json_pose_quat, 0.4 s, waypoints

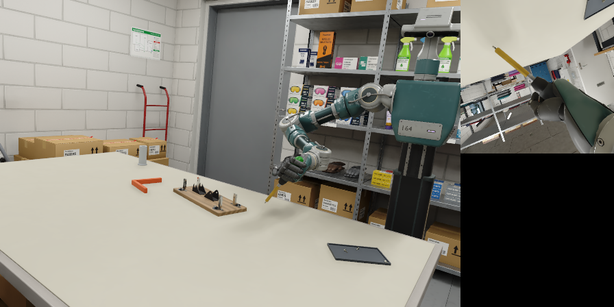R 531 -306 206, 76 -59 28, 64 58 -50, 0, tips 35 65 102, 20 39 66, 6 37 67, -9 33 62, -21 32 60. Base. Camera 1482 225 420, -79 -58 -18, -60 79 9
{"arm": {"position": [0.531, -0.306, 0.206], "rotation": [0.657, 0.033, 0.598, -0.457], "gripper": 0.000, "thumb": [0.035, 0.065, 0.102], "index": [0.020, 0.039, 0.066], "middle": [0.006, 0.037, 0.067], "ring": [-0.009, 0.033, 0.062], "little": [-0.021, 0.032, 0.060]}, "base": [0.000, 0.000, 0.000]}

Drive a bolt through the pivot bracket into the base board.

{"arm": {"position": [0.521, -0.396, 0.217], "rotation": [0.620, 0.154, 0.583, -0.501], "thumb": [0.034, 0.065, 0.102], "index": [0.021, 0.046, 0.057], "middle": [0.005, 0.045, 0.060], "ring": [-0.011, 0.041, 0.055], "little": [-0.021, 0.039, 0.048]}}
